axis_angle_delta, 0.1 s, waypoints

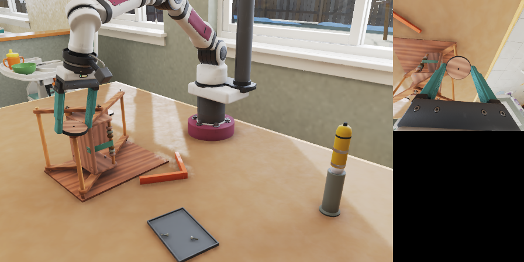R 540 56 964, 13 -20 -97, 99 1 13, 61. Camera 865 758 1261, -66 -64 -40, -69 72 0

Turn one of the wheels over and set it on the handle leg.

position: 0.0 0.0 -0.1; rotation: 0.23 -0.46 0.85 0.5; gripper: 5.1
